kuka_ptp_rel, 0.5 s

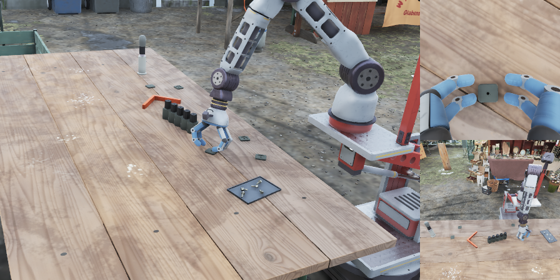R joints 20 42 116 56 18 -16, 821 -125 779, 27 18 -95, 55 -84 0, 47, tips 18 -32 130, 18 31 130, -18 31 130, -18 -32 130. Torso joints 380. Base. Camera 1537 1196 1544, -43 -79 -44, -89 45 7

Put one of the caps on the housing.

PTP_REL {A1 -0.78, A2 1.67, A3 -0.30, A4 3.95, A5 -0.95, A6 -3.38}
GRIP(47.0)
